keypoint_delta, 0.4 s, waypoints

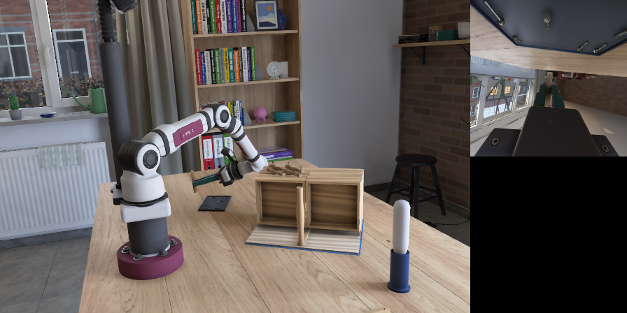R -166 442 1453, -92 31 24, -24 5 -97, 11. Camera 523, -1 23 97, 100 6 0

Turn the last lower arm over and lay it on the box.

R546382478532563493543572515
